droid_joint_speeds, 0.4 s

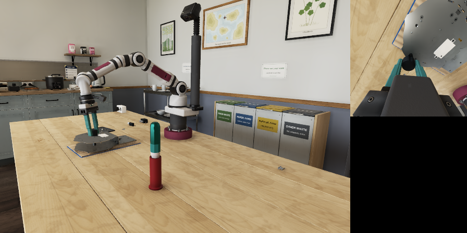R joints 3 53 64 -16 80 28, 502 -1 104, -8 11 -99, -84 -55 1, 34. Camera 809 1027 377, -60 -78 -19, -80 61 1

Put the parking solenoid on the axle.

[0.31, 0.43, -0.79, -0.15, 0.41, 0.11, 0.67]
